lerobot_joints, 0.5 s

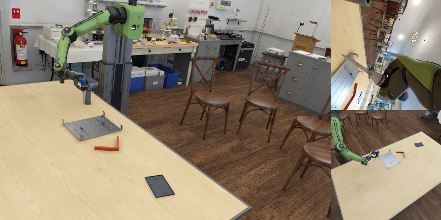R joints -31 60 65 59 -23, 378 -514 956, 94 -13 -33, 18 98 12, 25, tips 15 27 124, 24 68 125, 6 67 124, -10 43 56. Torso joints 826. Base. Camera 2029 -1267 1657, -68 61 -40, 61 78 15
{"j1.pos": -30.8, "j2.pos": 60.4, "j3.pos": 64.8, "j4.pos": 59.0, "j5.pos": -23.2, "grip.pos": 26, "thumb_x.pos": 15.3, "thumb_y.pos": 27.3, "thumb_z.pos": 123.7, "index_x.pos": 23.5, "index_y.pos": 67.7, "index_z.pos": 124.8, "middle_x.pos": 5.7, "middle_y.pos": 67.3, "middle_z.pos": 124.3, "ring_x.pos": -9.9, "ring_y.pos": 42.8, "ring_z.pos": 55.7, "t1.pos": 825.6, "forward.pos": 0.0, "left.pos": 0.0, "turn_left.pos": 0.0}

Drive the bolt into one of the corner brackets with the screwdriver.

{"j1.pos": -29.9, "j2.pos": 56.9, "j3.pos": 61.9, "j4.pos": 67.1, "j5.pos": -30.9, "grip.pos": 11, "thumb_x.pos": 17.1, "thumb_y.pos": 53.4, "thumb_z.pos": 114.6, "index_x.pos": 21.6, "index_y.pos": 54.2, "index_z.pos": 121.0, "middle_x.pos": 5.5, "middle_y.pos": 54.3, "middle_z.pos": 119.5, "ring_x.pos": -9.9, "ring_y.pos": 42.9, "ring_z.pos": 55.7, "t1.pos": 825.7, "forward.pos": -0.1, "left.pos": 0.0, "turn_left.pos": 0.0}
